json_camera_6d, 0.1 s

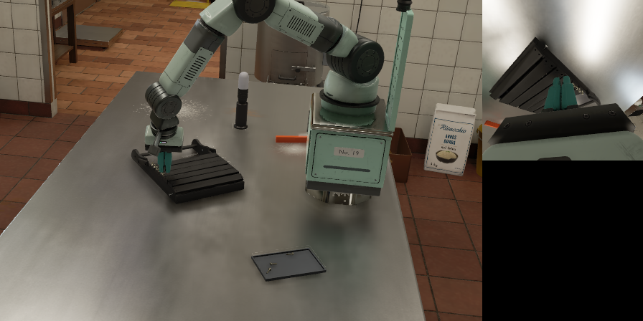R -204 15 1820, -6 73 68, -100 -5 -3, 6. Camera 874, 6 -90 -42
{"arm": {"position": [-0.204, 0.015, 1.820], "rotation": [-0.018, 0.679, -0.734, -0.998, -0.055, -0.025], "gripper": 0.006}}

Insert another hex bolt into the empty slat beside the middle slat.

{"arm": {"position": [-0.204, 0.016, 1.820], "rotation": [-0.018, 0.679, -0.734, -0.998, -0.054, -0.026], "gripper": 0.005}}
